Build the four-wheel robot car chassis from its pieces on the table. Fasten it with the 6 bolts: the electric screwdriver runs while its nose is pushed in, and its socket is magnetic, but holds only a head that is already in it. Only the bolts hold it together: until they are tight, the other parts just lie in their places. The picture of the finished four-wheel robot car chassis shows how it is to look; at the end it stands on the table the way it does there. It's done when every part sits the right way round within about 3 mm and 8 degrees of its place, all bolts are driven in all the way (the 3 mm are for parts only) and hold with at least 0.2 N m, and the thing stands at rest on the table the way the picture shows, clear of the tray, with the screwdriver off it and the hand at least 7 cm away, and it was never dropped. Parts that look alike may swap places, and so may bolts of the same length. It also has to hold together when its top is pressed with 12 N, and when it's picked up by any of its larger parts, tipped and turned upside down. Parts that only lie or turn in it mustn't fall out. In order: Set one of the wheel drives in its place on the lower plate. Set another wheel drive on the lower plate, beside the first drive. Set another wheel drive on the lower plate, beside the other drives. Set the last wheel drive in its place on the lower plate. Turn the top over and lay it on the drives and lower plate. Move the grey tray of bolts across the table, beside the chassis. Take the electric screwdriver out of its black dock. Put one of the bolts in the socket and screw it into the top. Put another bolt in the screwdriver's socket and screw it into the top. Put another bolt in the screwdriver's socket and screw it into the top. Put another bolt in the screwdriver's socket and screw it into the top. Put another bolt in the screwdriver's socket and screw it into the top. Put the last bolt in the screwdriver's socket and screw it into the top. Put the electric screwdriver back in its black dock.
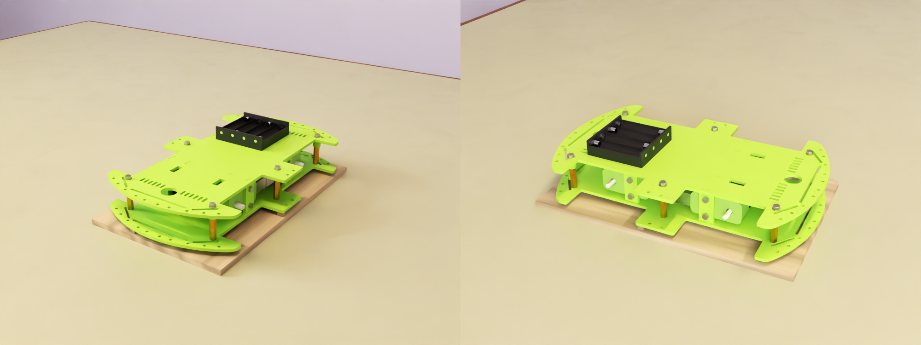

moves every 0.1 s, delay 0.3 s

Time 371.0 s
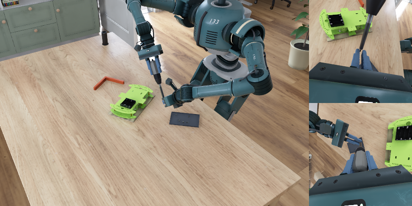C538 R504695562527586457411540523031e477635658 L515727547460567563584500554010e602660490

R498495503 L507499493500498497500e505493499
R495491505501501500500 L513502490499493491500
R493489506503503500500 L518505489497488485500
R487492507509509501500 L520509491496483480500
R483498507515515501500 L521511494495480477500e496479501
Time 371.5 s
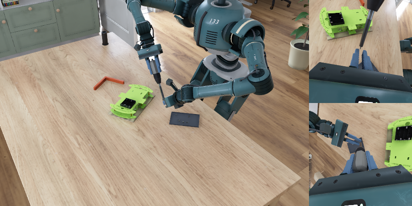C538 R504695562527586456411540523031e477635659 L516727545460567562583498556010e603659490

R478503505519521503500e510480480 L521512495494478476500e496488501
R476506505521525504500 L521512495493476477500e499497500
R476505504520526506500 L522511495492475479500e498499500
R477507505519525507500 L522511496492474480500e496502500
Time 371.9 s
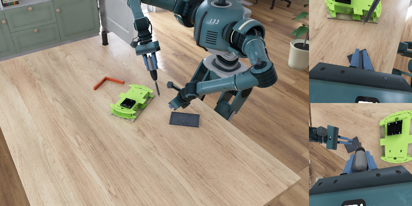C538 R499692565521591465415535539031e478630658 L524730541467581549565482573010e604651490

R480508504515520507500 L521509496491473482500
R486512503511515506500 L522511496489473484500
R492513502506509503500 L522510495488473485500e489503501
R496509500502504501500 L521510494488473487500
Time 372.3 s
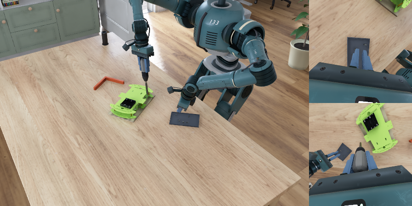C538 R489695567506599489435512575031e483623646 L533735539480593530528476593010e603650490

R499505499 L518514496490477490500
R500502500 L513518497492484493500
L508517498496491496500
L503513499
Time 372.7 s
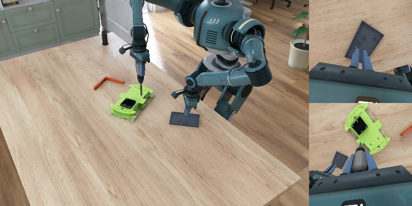C538 R485700568500600499447500585031e485622640 L542739537494600508486491599010e598651491

L500508501500499500500
L500503501
hold
hold
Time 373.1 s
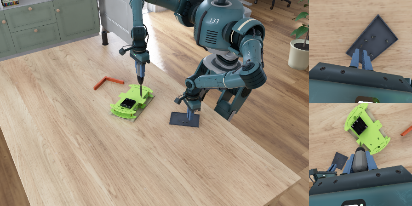C538 R485701568500600499447500585031e485623640 L546746536500600500470500595010e594654491

hold
hold
hold
hold
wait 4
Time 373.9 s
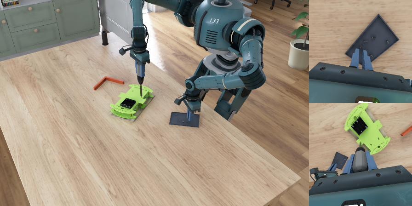C538 R485701568500600499447500585031e485623640 L546747536500600500470500595010e594654492

hold
hold
hold
hold
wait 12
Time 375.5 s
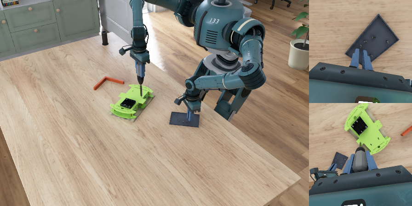C538 R485701568500600499447500585031e485623640 L546747536500600500470500595010e594654492

hold
hold
hold
hold
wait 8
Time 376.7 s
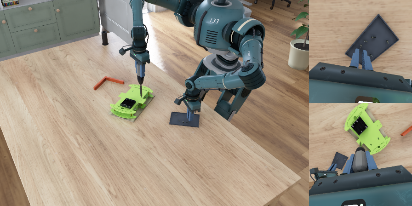C538 R485701568500600499447500585031e485623640 L546747536500600500470500595010e594654492

hold
hold
hold
hold
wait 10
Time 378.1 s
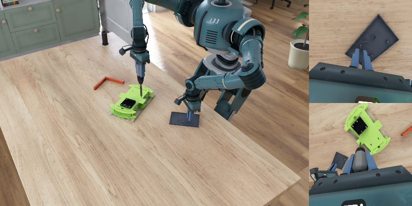C538 R485701568500600499447500585031e485623640 L546747536500600500470500595010e594654492

hold
hold
hold
hold
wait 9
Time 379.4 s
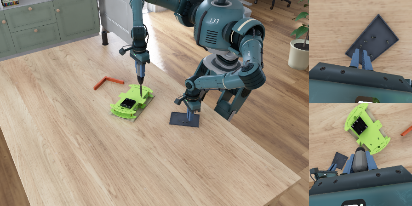C538 R485701568500600499447500585031e485623640 L546747536500600500470500595010e594654492

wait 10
R500502500
R499507501 L500502500
R499511501 L499504500
R500510501 L499506499
R500506500 L499506499500499500500
